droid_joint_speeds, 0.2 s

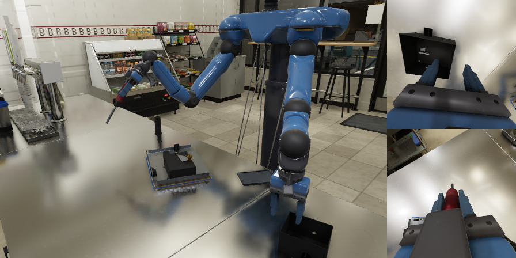R joints 14 39 106 0 -100 5, 689 -368 325, 69 -17 -71, -30 -95 -7, 36. L joints 28 53 45 0 -97 167, 635 513 98, 0 0 -100, 27 -96 0, 60. Torso joints 603. Base. Camera 1234 821 597, -60 -72 -35, -76 65 -3

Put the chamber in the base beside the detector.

[0.00, 0.00, 0.00, 0.00, 0.00, 0.00, 1.00, 0.00, -0.01, -0.04, 0.00, 0.04, 0.00, 0.78, 0.000, 0.000, 0.000, 0.00]
